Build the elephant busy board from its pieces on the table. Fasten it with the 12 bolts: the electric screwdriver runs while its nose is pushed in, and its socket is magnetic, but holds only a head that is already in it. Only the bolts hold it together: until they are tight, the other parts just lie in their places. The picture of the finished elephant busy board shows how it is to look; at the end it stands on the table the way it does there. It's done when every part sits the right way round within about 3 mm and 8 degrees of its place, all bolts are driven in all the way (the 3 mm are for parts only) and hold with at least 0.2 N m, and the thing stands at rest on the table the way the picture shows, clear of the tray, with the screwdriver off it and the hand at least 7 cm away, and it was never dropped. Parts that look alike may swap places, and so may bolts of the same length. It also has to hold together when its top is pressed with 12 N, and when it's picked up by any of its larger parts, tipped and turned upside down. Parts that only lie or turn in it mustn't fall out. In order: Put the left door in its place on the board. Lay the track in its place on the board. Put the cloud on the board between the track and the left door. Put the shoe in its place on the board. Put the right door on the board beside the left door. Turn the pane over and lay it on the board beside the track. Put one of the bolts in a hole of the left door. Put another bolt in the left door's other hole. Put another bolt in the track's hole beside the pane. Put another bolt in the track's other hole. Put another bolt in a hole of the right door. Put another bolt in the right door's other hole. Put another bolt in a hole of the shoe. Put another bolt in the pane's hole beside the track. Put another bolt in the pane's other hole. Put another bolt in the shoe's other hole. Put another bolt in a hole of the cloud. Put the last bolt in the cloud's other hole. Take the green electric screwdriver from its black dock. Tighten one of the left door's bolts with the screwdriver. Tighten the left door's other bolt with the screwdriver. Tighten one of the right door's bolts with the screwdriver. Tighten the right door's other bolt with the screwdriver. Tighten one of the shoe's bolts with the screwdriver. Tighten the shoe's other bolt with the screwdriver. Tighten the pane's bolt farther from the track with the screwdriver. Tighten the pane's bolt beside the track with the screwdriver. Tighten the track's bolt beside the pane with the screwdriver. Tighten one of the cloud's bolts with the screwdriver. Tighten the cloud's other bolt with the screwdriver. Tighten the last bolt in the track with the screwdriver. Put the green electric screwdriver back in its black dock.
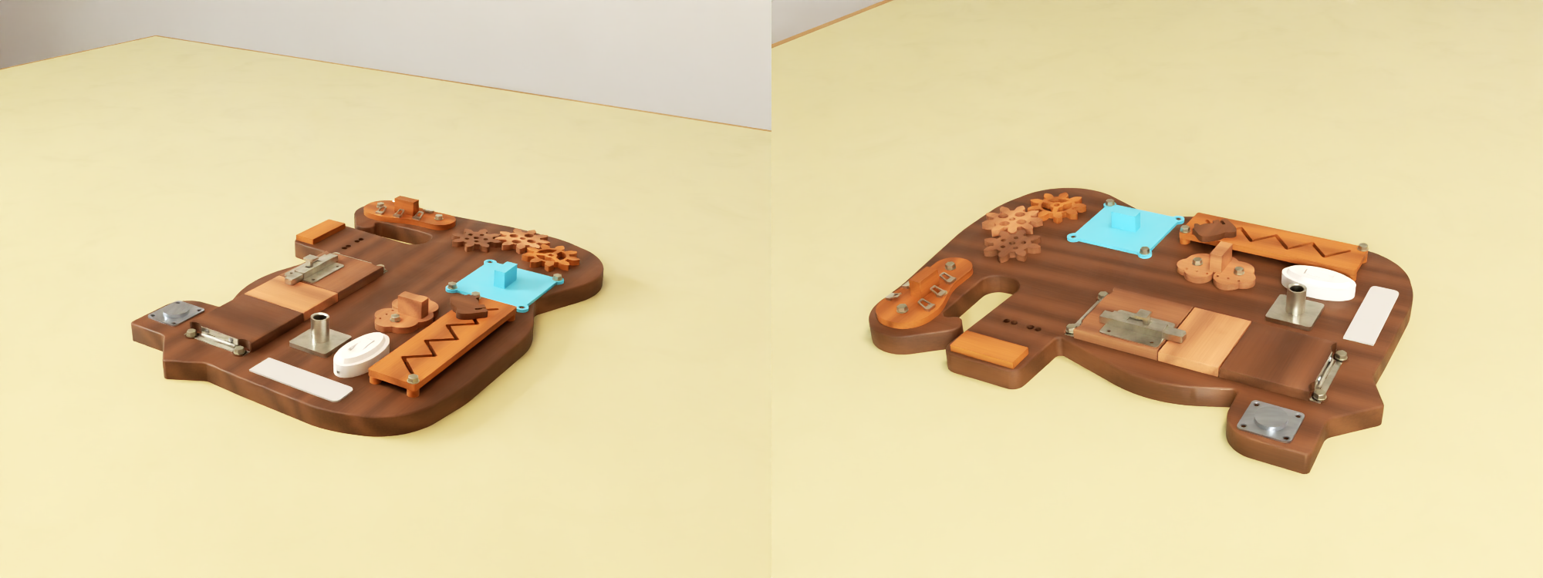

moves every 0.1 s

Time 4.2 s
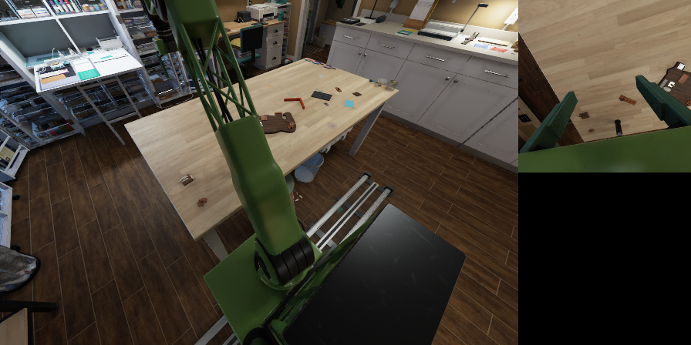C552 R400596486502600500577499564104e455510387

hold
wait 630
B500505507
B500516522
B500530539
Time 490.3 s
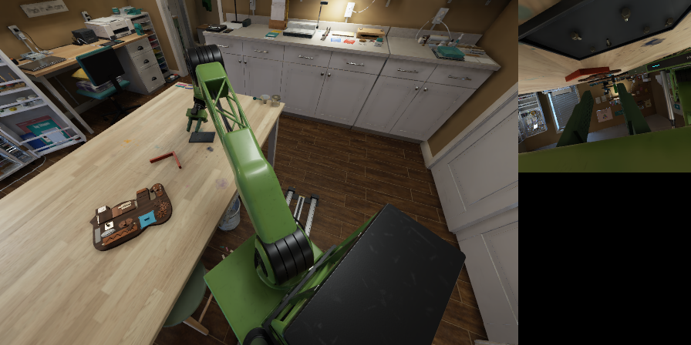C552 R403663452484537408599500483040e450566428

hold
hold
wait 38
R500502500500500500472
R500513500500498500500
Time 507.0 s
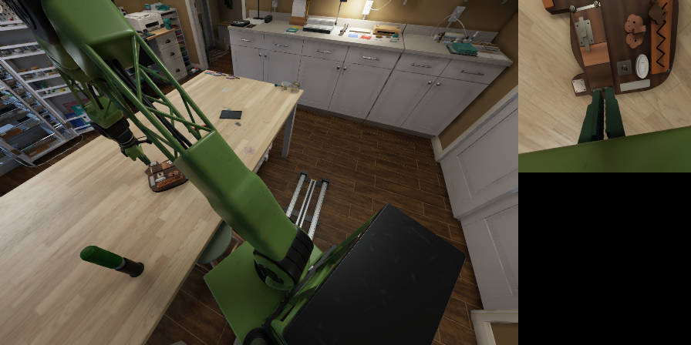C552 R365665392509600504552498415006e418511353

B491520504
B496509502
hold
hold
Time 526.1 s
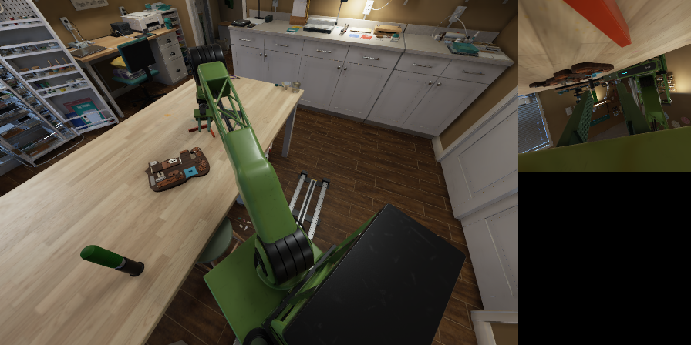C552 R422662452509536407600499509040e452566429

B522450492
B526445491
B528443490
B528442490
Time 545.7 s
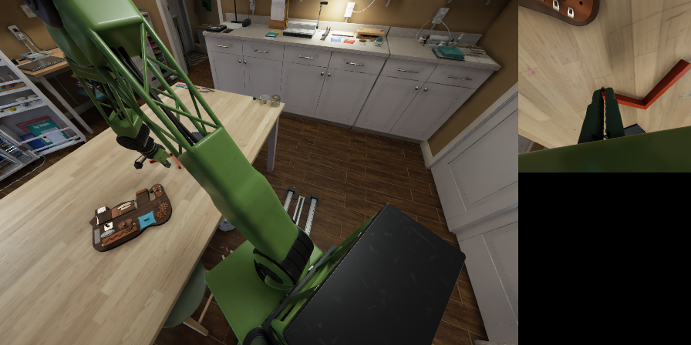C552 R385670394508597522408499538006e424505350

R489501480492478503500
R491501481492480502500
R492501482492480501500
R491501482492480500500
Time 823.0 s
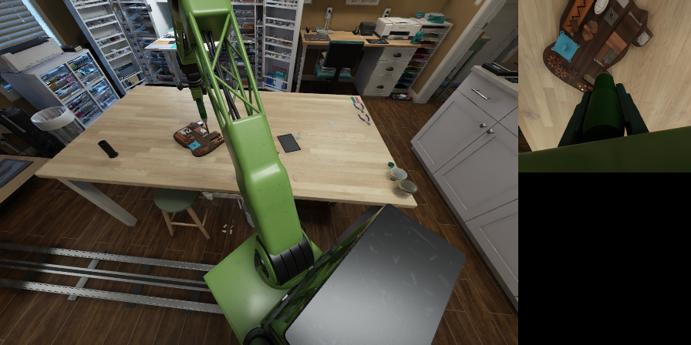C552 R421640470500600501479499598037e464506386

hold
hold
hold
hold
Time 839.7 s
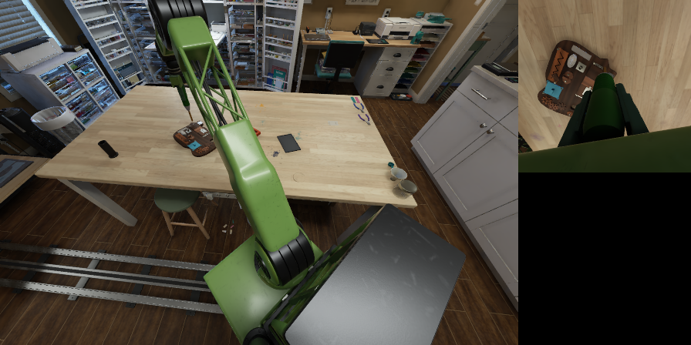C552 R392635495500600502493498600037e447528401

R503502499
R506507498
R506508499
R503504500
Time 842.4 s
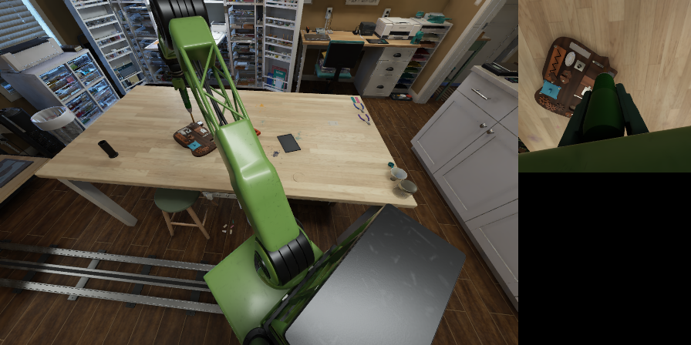C552 R394639494500600502493498600037e447528401

R500501500
R500500499
R500500499
R500500499
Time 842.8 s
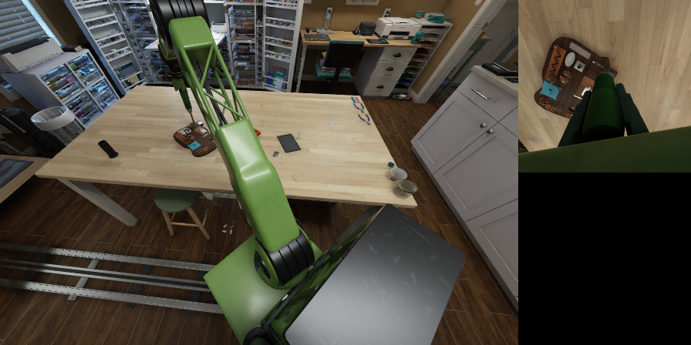C552 R394639494500600502493498600037e447528401

hold
R500499499
hold
hold
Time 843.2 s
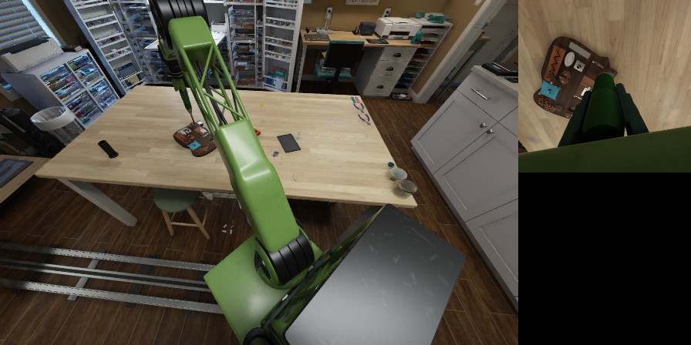C552 R394639494500600502493498600037e447528401

hold
R500499500
R500499501
R501499501
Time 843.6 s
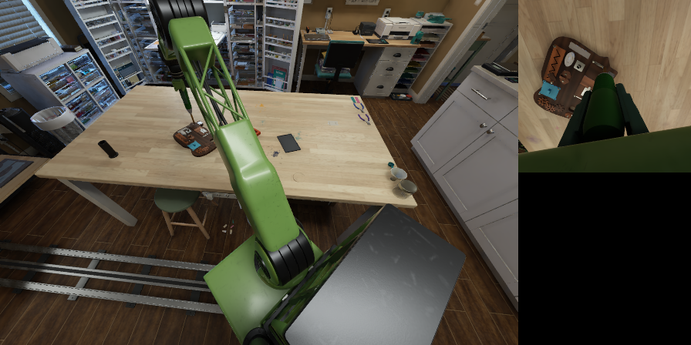C552 R394639494500600502493498600037e447528401

R501499501
R501500500
R500500500
hold
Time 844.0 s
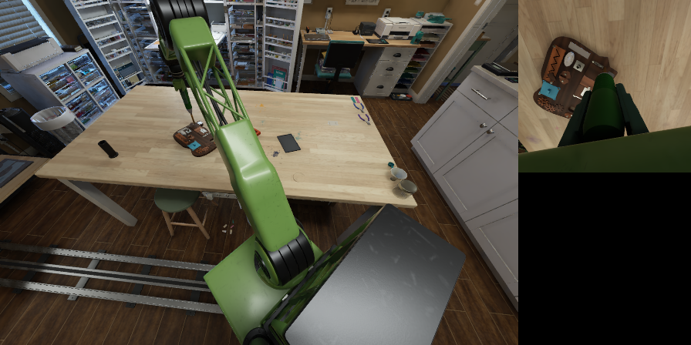C552 R394640495500600502493498600037e447529401

hold
hold
hold
hold
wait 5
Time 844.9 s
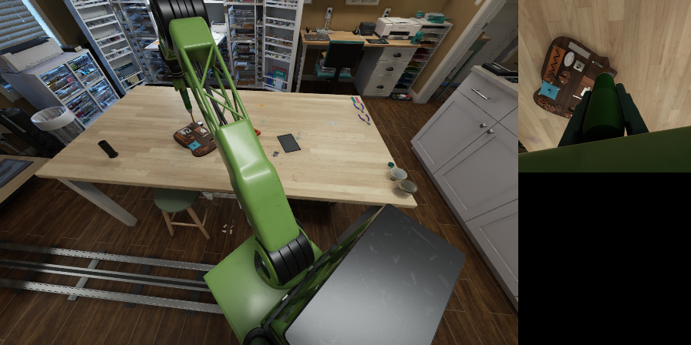C552 R394640494500600502493498600037e447529401

hold
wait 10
R500500500
R500503500
R500505500
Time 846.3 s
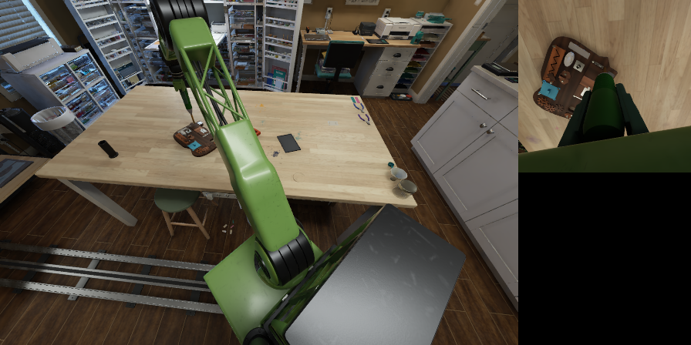C552 R394640495500600502493498600037e447529402

R500505500
R500505500
R500505500
R500505500
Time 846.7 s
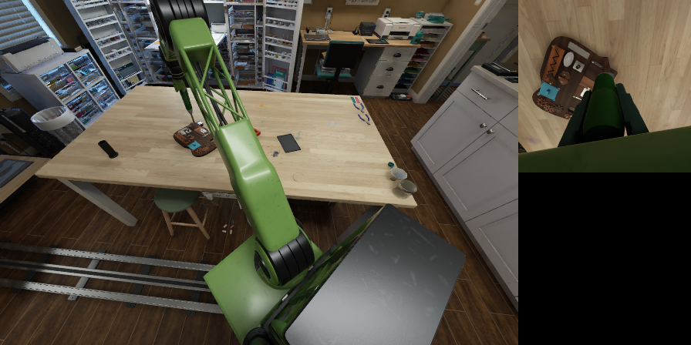C552 R394641495500600502493498600037e447529402

R500506500
hold
R500506500
R500507500
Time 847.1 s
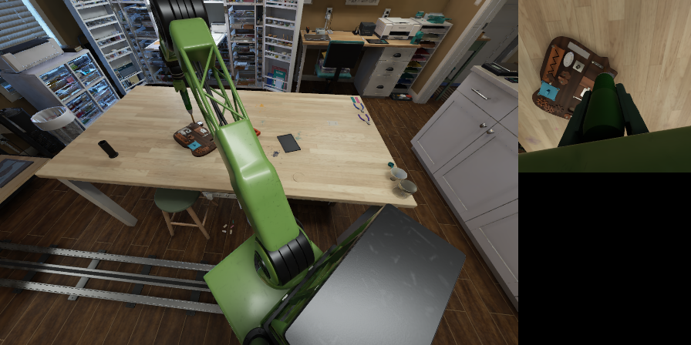C552 R394641495500600502493498600037e447529402

hold
hold
hold
hold
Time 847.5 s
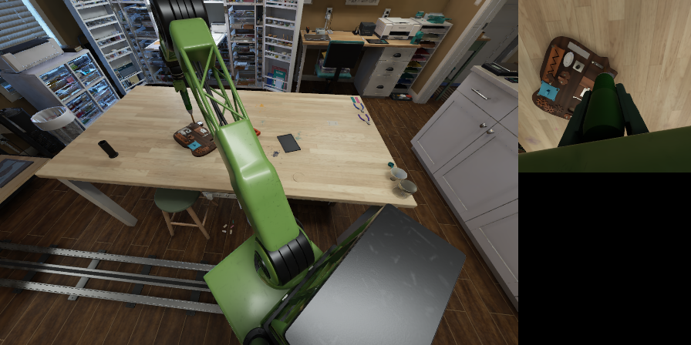C552 R394641495500600502493498600037e447529402

R500507500
hold
hold
hold
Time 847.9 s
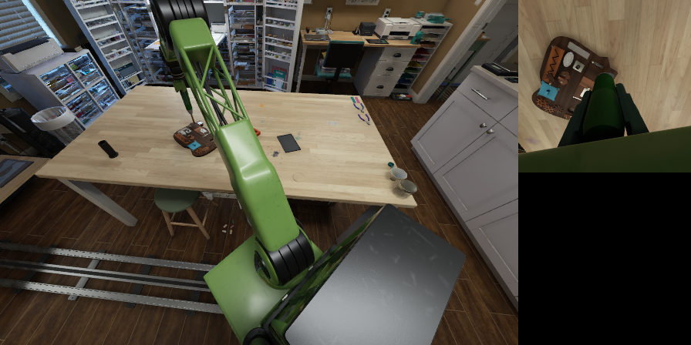C552 R394641495500600502493498600037e447529402

hold
R500507500
hold
hold
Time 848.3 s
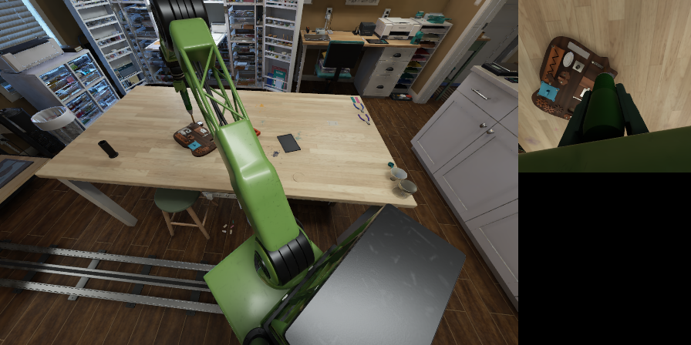C552 R394641495500600502493498600037e447529402

hold
R500507500
hold
hold
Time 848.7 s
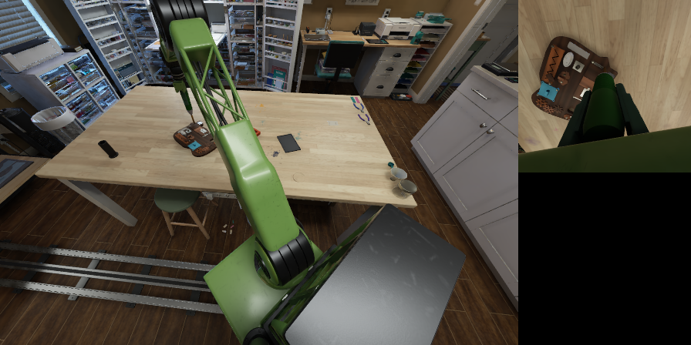C552 R394641495500600502493498600037e447529402

hold
R500507500
hold
hold
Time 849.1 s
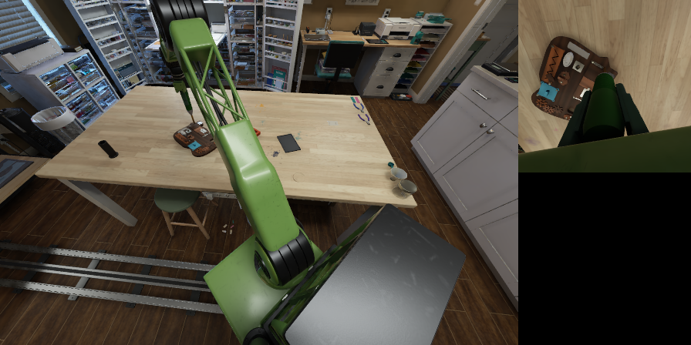C552 R394642495500600502493498600037e447529402

hold
R500507500
hold
hold
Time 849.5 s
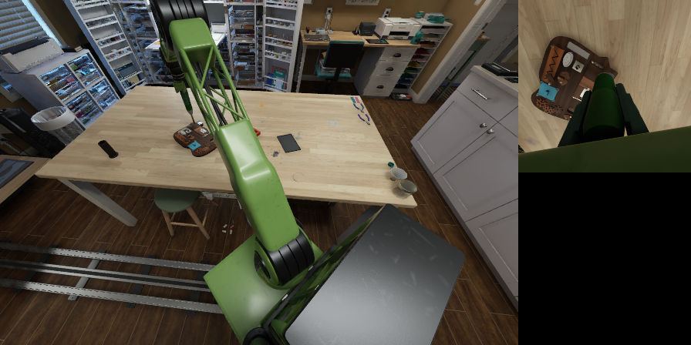C552 R394642495500600502493498600037e447529402

hold
hold
hold
hold
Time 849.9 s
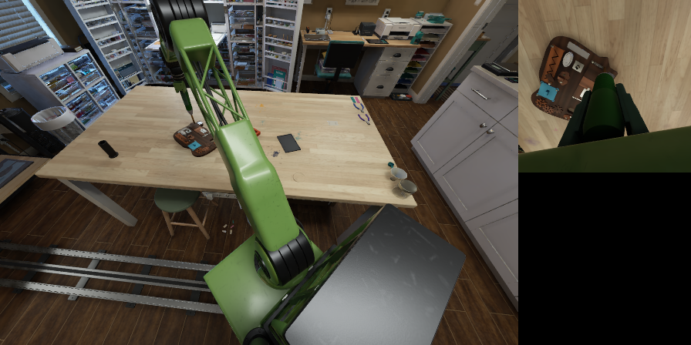C552 R394642495500600502493498600037e447529402

hold
hold
hold
R500501500499498500500
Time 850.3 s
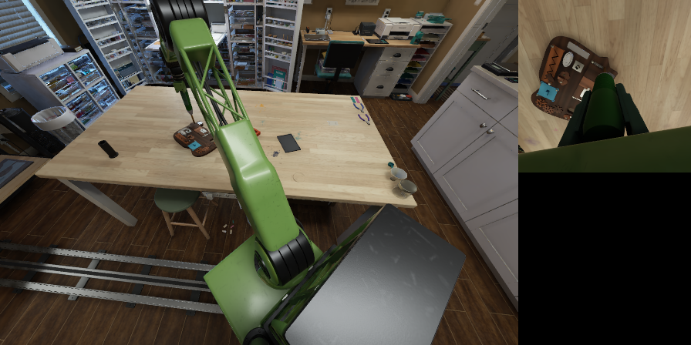C552 R394642495500600502493498600037e447529402

R500490500499496500500
R500482500499495500500
R500481499
R500485500
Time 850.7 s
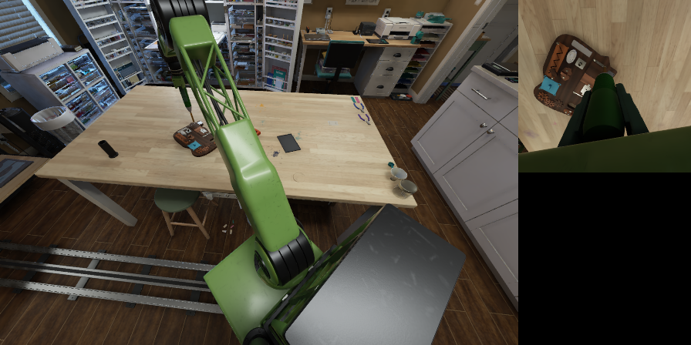C552 R394636494500600501488499599037e448528401

hold
hold
hold
hold
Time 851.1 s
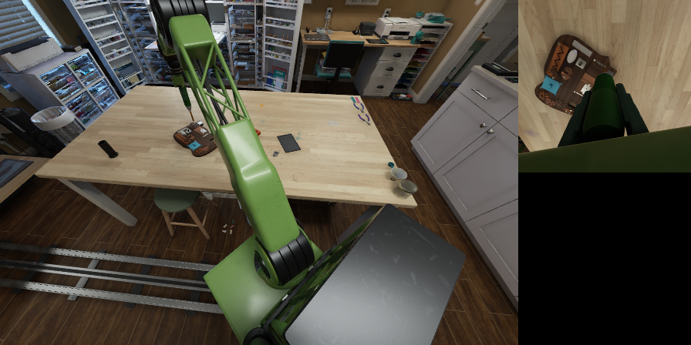C552 R394635494500600501488499599037e448527400

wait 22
R499498499
R494499495
R488499490
R483499486
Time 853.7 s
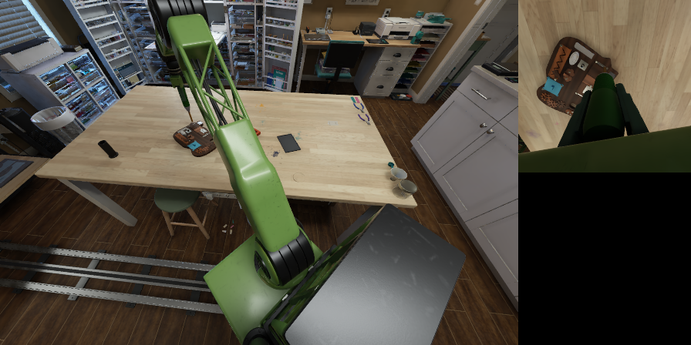C552 R391635492500600501488499599037e447527399

R482499485
R486499488
R490499492
hold
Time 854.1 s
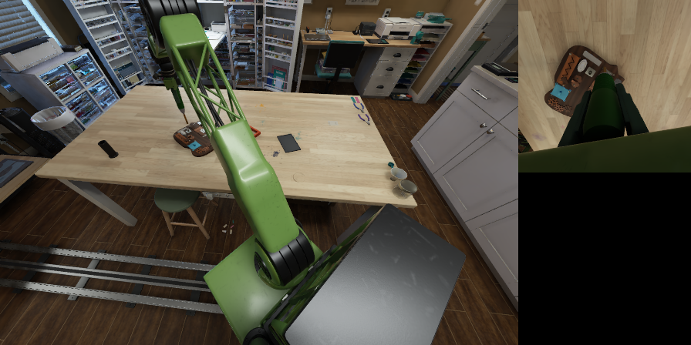C552 R385635487500600501488499599037e443526396

R498499498
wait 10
R500498500
hold
hold
hold
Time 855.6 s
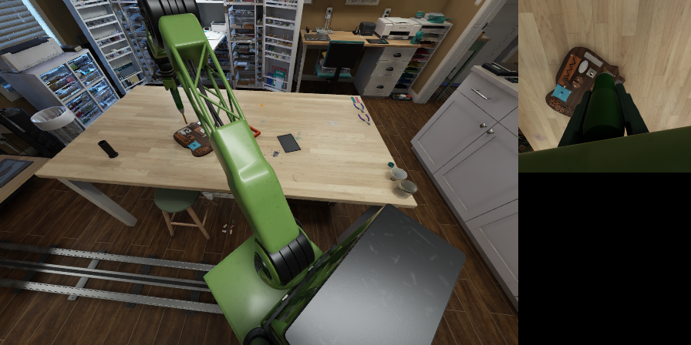C552 R385635487500600501488499599037e443526396

hold
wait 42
R501499500501505500500
R502500500501511500500
R503501500500516500500
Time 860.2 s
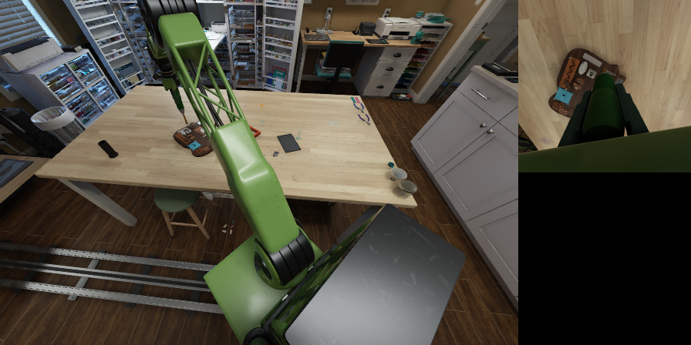C552 R385636487500600502498498600037e443526396

R503502500500518500500
R503502500500518500500
R503501499500518500500
R503502500499517499500
